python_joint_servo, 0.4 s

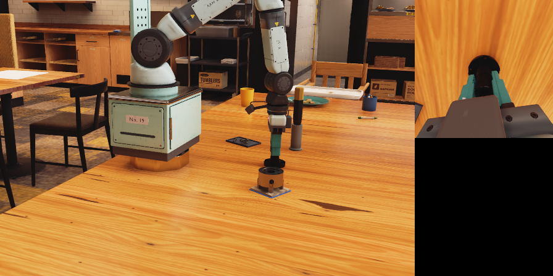R joints -20 49 4 122 -17 10 20, 359 123 54, 0 0 -100, 32 -95 0, 31. Camera 705 -1314 498, -36 89 -27, 93 38 1
arm.servo_j([-0.343, 0.859, 0.067, 2.122, -0.289, 0.170, 0.342])
arm.gripper.move(0.031)

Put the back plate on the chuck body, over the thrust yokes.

arm.servo_j([-0.337, 0.837, 0.074, 2.130, -0.287, 0.185, 0.339])
arm.gripper.move(0.000)
